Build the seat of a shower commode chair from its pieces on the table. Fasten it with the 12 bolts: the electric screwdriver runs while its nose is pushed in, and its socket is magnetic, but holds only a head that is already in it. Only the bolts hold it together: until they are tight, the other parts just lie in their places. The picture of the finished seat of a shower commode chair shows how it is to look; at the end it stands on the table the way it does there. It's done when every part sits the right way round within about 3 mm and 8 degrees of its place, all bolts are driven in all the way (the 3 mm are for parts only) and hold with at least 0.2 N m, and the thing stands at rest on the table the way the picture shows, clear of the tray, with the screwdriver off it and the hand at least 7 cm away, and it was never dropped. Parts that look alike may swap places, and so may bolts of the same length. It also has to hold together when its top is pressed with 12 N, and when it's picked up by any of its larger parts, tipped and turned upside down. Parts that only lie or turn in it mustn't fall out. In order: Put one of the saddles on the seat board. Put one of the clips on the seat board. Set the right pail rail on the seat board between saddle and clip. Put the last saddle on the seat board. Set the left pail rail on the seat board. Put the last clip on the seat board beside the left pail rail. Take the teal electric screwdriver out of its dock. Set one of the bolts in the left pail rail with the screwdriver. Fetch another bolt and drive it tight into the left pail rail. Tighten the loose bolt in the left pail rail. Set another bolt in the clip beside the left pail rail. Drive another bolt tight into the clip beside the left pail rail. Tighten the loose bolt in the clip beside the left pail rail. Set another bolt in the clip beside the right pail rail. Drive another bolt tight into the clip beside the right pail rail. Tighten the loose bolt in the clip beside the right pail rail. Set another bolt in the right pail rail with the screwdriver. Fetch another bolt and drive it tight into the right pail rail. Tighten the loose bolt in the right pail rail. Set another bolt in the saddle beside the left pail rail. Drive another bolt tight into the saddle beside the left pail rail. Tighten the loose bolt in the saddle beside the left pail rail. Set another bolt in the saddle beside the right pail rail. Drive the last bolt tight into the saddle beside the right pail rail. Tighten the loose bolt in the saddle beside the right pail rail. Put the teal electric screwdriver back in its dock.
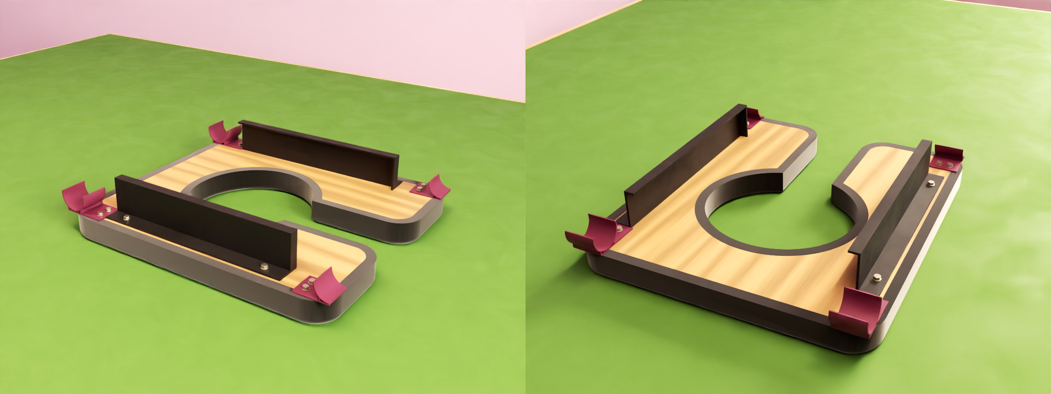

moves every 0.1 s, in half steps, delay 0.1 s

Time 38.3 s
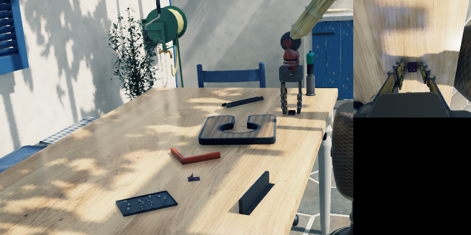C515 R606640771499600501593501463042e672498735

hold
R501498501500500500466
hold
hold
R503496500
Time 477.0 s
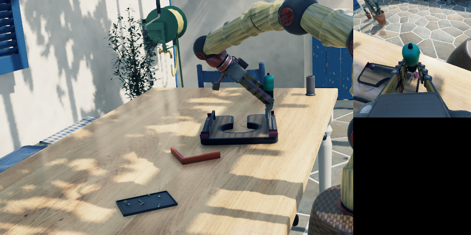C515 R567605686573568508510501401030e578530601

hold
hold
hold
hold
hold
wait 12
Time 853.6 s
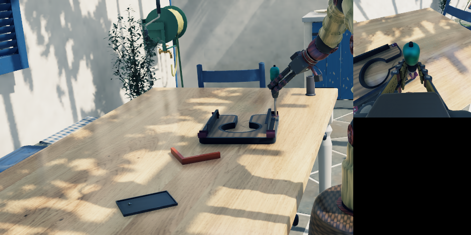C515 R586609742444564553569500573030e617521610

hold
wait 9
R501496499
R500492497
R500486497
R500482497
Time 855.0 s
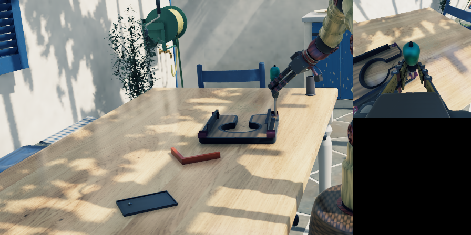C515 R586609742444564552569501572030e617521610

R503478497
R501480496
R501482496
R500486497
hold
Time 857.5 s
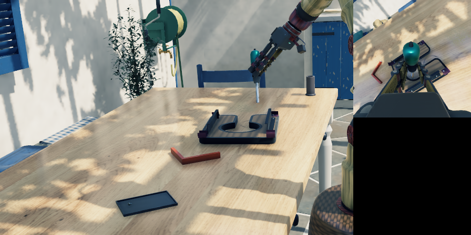C515 R564588719438576519562532572030e611510603

R431498425479496494500
R429500423480498495500
R428500422481500494500
R431502422483500492500
R431502422483498492500
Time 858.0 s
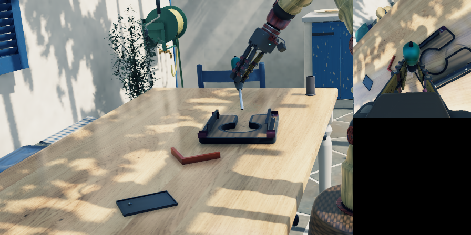C515 R545589700442582503563542566030e605507597

R432506423484500491500
R432506423483500489500
R433504419485500489500
R433504419487502488500
R432506417488502489500
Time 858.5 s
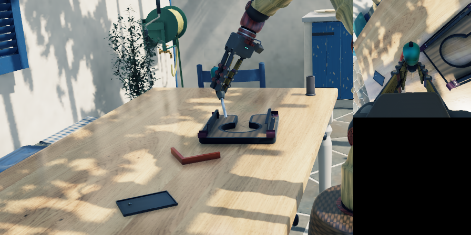C515 R526592680451587491568544559030e598505591

R431506419488502489500
R435508420490502488500
R439508419490502488500
R439506419491504486500
R439506421491504486500
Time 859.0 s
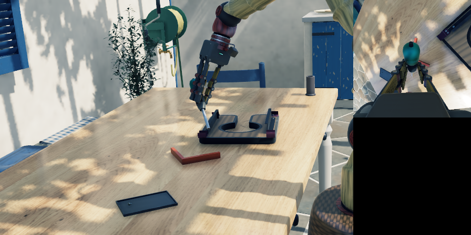C515 R508595659462591484574541553030e592504586

R436508422494504486500
R436510422495504487500
R436510419497506486500
R436510416497506486500
R439510416497506486500
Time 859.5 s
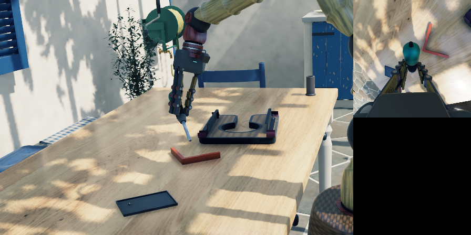C515 R491599638474595480582532548030e583505583

R443510417498506487500
R446510420500506486500
R448510418501506484500
R448514421502508486500
R448516421504508487500
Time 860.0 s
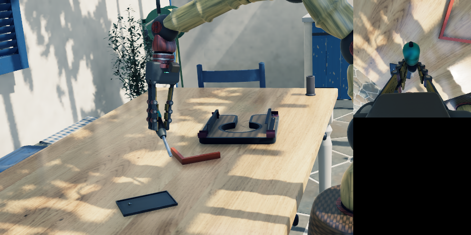C515 R475603616488597481588519543030e572507579

R449520423505510486500
R452524431507510487500
R460526441507510487500
R470522453507508490500
R481516471505506491500
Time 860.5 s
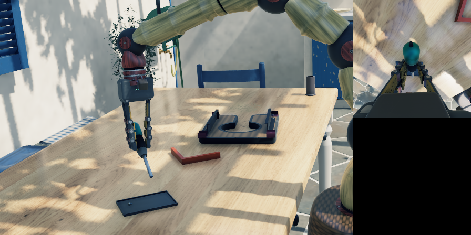C515 R461610597500599487593504535030e558512574

R494508486504504496500
R498500496
hold
hold
hold
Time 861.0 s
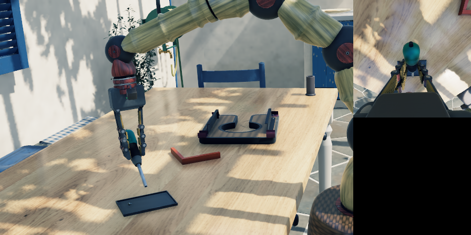C515 R458613593504599490595499532030e553515572

hold
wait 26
R501494501499496501500
R496494502494490503500
R489496500489478509500
R482498499485466516500
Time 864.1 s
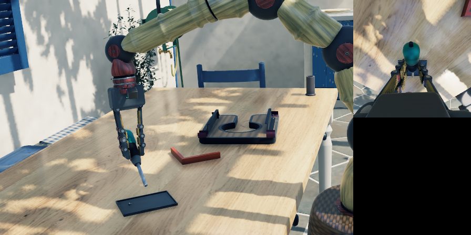C515 R457613593503599488593502537030e553515572

R477496495482456522500
R474494495481450526500
R473492491483448530500
R476490488484448535500e499518516
R480484484486450539500
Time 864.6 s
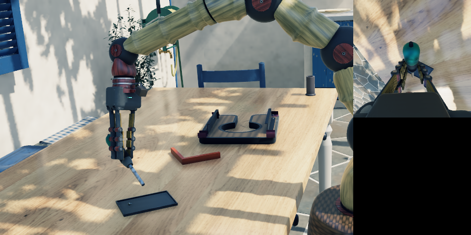C515 R450614591490595471566528570030e552517576

R485484484489450541500
R489482482494452544500
R492480482497454547500
R501476479502456548500
R508476477506458549500
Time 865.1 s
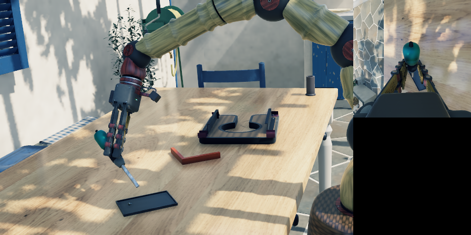C515 R446610585471585457514549586030e558517578

R513478474510460551500
R517482473515462552500
R523486472520466552500
R529490472524468550500
R532496472527472547500
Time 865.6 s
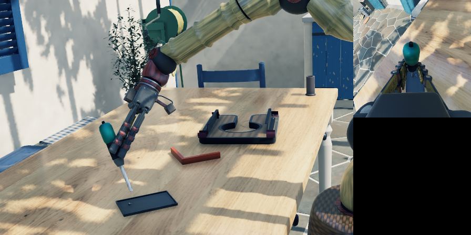C515 R451606577447571454460527588030e576513571

R529504472527478542500
R523512478522484529500
R515514487515488519500
R510512495507494510500
R506506500
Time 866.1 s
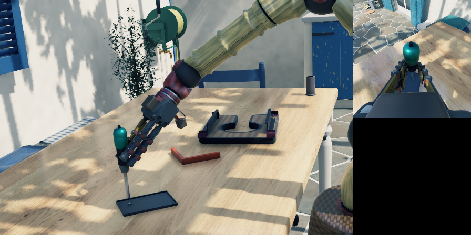C515 R455610572437565458445500584030e585514567

R504500501
hold
hold
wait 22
R503500500
R503506500
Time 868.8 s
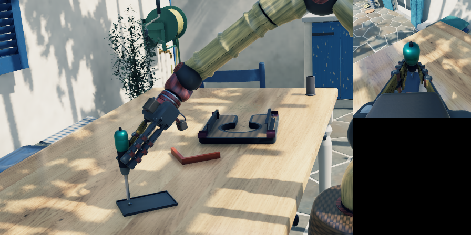C515 R455611572436565458445500584030e585515567

R503508500
R503506500
R503504500
R503504500499498501500
R503500503499488501500
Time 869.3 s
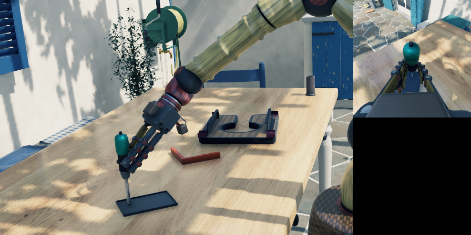C515 R455613572436565458445500584030e584516567

R504498504500476500500
R503498506500466500500
R502498504500460500500
R502498504500458500500
R503498503500458500500
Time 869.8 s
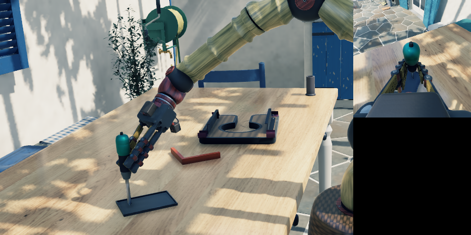C515 R456614572448565444427500569030e576518572

R504498501500458500500
R503498500500458500500
R501498501500458500500
R500498503499458501500
R501498501499458501500
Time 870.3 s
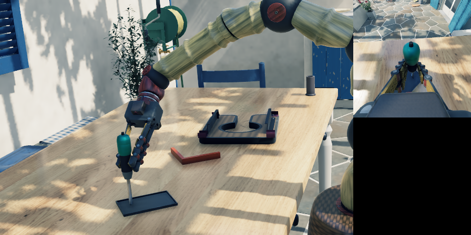C515 R456614573476565428405500532030e558527582

R501498501500460500500
R501496501501466501500
R503496500501472501500
R503490497500484500500
R501482496500494500500
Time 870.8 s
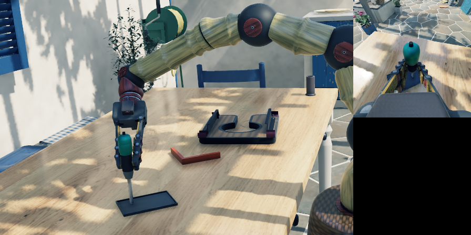C515 R456614573498565424400500503030e548533585

R499480483514494497500
R496482463534490493500
R494490445548486493500
R499500436555484494500
R508508436558482499500
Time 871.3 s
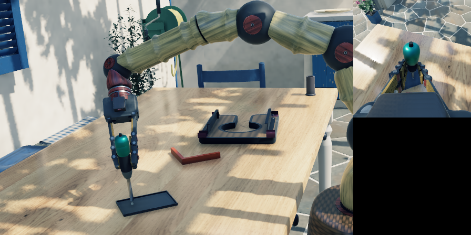C515 R455611566508579439400505494030e547529577

R516512436561480508500
R528520441560476515500
R536526449557474521500
R537528463549476524500
R534524475538478521500
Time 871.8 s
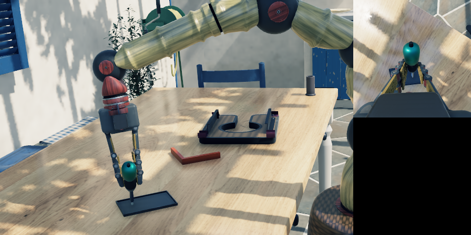C515 R459618550507599491403505478030e557521556

R524514486522486515500
hold
hold
R501496501499500499500
hold
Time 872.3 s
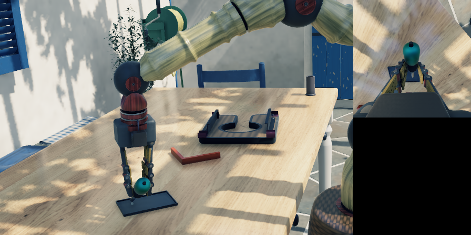C515 R464622546496599510405499468030e566518550

hold
hold
hold
hold
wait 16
R500496503499506504500
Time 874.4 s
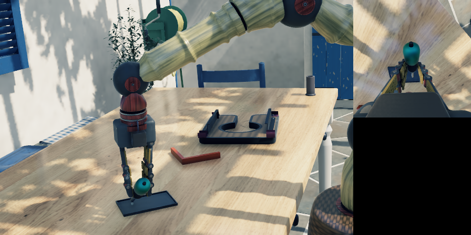C515 R464622546496599510405500468030e566518550

R497500503496514510500
R497502503495520514500
R499504501495520517500
R501502501495516517500
R503502503495512514500
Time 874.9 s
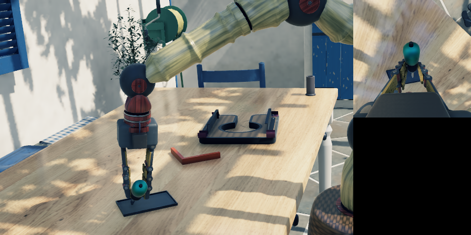C515 R463624547488599508402490480030e569518551

R502500504496506510500
R500498506499502504500
R502496507
R500496508
R502496507
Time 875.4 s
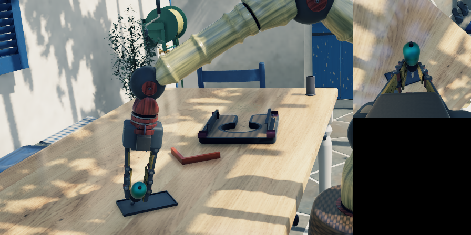C515 R462625547481598507403482486030e573517552

R503498506
R502498504
R502498504501498496500
R499498504502492486500
R495498506506484473500
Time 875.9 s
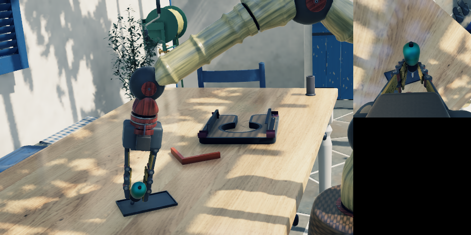C515 R462625549482598507402483485030e572518552

R493498507509478464500
R495498506507476463500
R497498506506476464500
R500498506506476464500
R500498506505482474500
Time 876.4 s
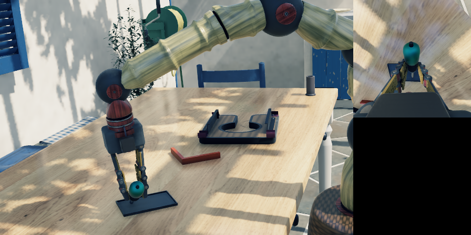C515 R460626550509599514406514468030e554524550

R500498506500494492500
R504498507495506512500
R506496508491518527500
R506496508488524533500e560482518
R506496508489526536500
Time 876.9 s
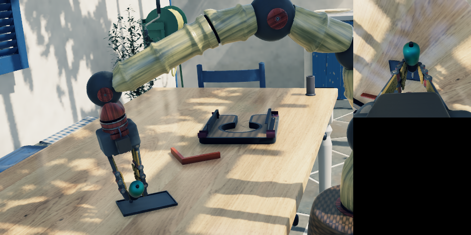C515 R460626552511598515407515466030e553524550

R505498510491522530500
R502496510492514520500
R499496510496508510500
R500496508
R500494506
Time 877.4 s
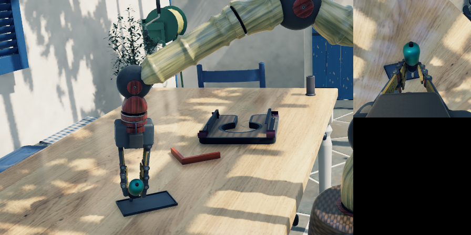C515 R460626554490599509402492482030e566520553

R502492504497500500500
R500490506
R502490507
hold
R502492504
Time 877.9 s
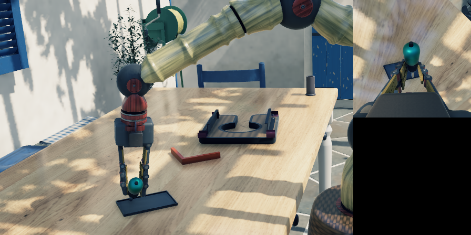C515 R460625555490599508402491482030e566520554

R503494500
R503492497
R505486494
R511478491
R518476492
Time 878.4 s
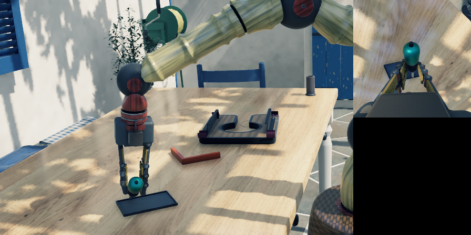C515 R460624555490599508402491482030e567520553

R525482499
R523490502
hold
hold
hold
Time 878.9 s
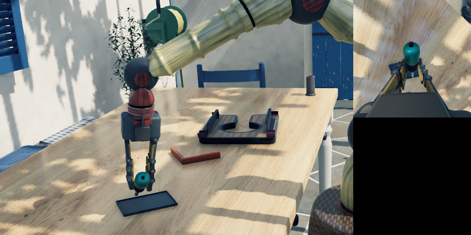C515 R464621554489599508402491482030e571517553

hold
hold
hold
hold
hold
hold
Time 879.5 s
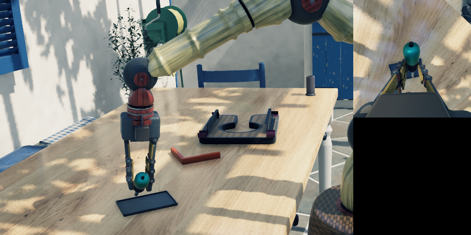C515 R464621554490599508402491482030e571518553

hold
hold
hold
hold
hold
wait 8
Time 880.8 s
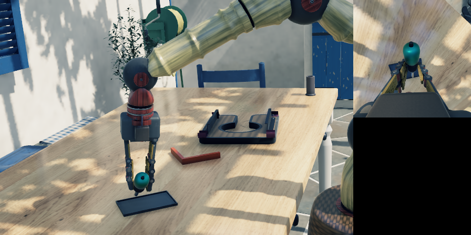C515 R464621554490599508402491482030e571518553

hold
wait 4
R503492503
R503486506499504501500
R503476511496510502500
R507462528492520503500
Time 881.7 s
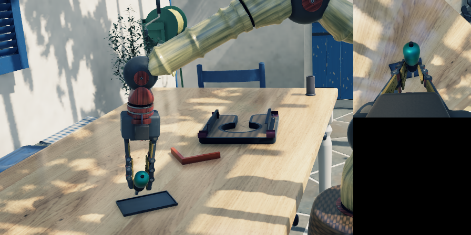C515 R464620554489599508402491484030e571517554

R513452545487528505500
R524448566485534505500
R534450581485536505500
R541454588486536506500
R546460589488534508500
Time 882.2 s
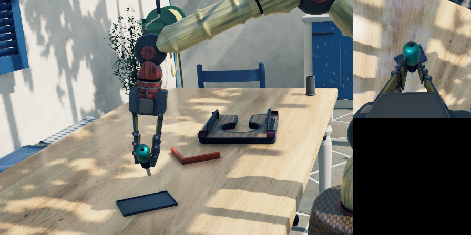C515 R469609570486599499402486513030e579513559

R546462589489532506500
R546464589489530506500
R547468588492530506500
R548470586492528506500
R548472589492528506500
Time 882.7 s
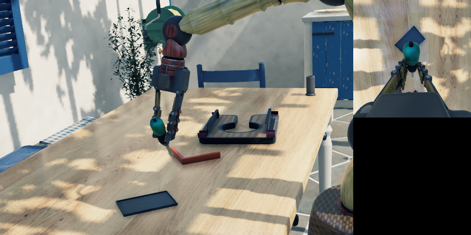C515 R482600595478597493412483545030e594509563

R547476593492528506500e523504511
R550480596493528507500
R556480596493528507500
R557476594493528507500
R556476593493528507500
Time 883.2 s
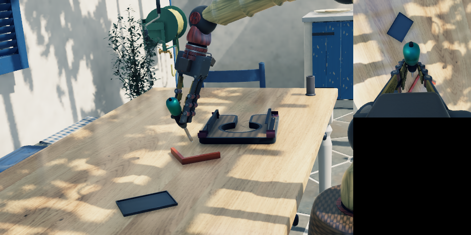C515 R494596618469595492426482565030e599509564

R554478592493528507500
R556480590493528507500
R557482589495526509500
R557484586495526509500
R557486586496526507500
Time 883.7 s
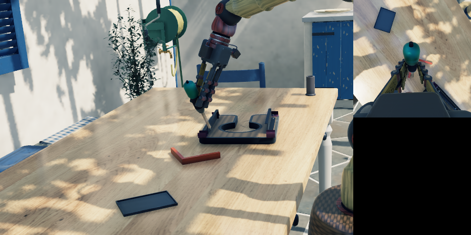C515 R508591642460591494446482582030e603508567

R557486586496526507500
R560488588496526507500
R561486590496526510500
R563488588496526510500
R562488586497528509500
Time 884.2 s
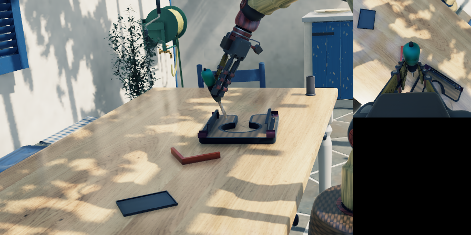C515 R526588668451587500471484594030e604509575

R562488583497528509500
R561488581496528510500e505514532
R562490580498528511500
R564490581499528510500
R565490580499528510500
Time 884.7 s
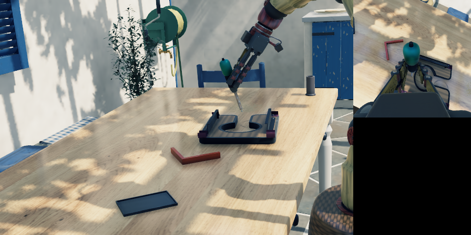C515 R540587689445583509494486599030e605511582

R566490578499528510500
R566492578498528511500
R568492580498528511500
R568498580500530511500
R566502578500532511500
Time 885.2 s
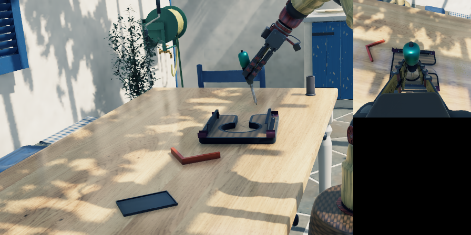C515 R558586711440578521520489597030e609513592

R569504575499532513500
R571506577500534514500
R572510575502536515500
R569516570502538515500
R559526557502538515500
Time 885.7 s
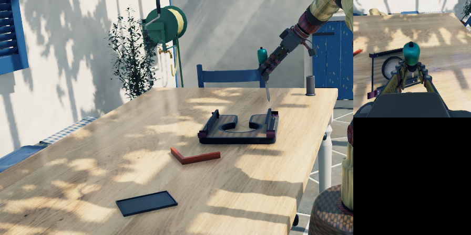C515 R577589732440570539550495587030e614517602

R548536542502534513500
R531542526503526508500
R517546511503516506500
R504540501
R500530497
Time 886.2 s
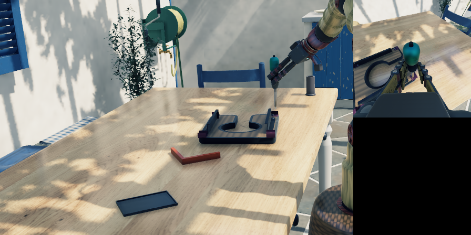C515 R586601741445564553569499573030e617522605

R498516496500500500500
R500508494
hold
R500496497
hold
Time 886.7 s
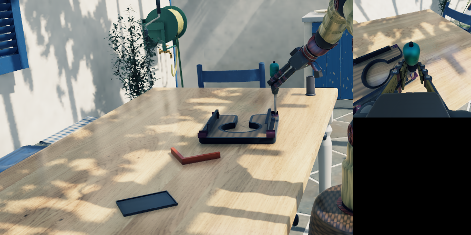C515 R586605741445564553569499573030e617524606

hold
hold
hold
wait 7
R503496497
R504498498
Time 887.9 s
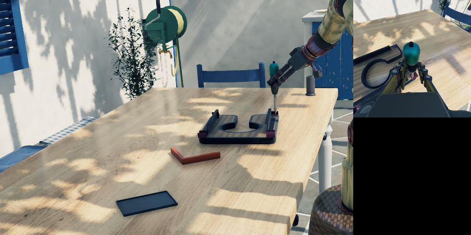C515 R586605741445564553569499573030e617524606

R501498499
R501498499
R501498499
R501498499
R500498497
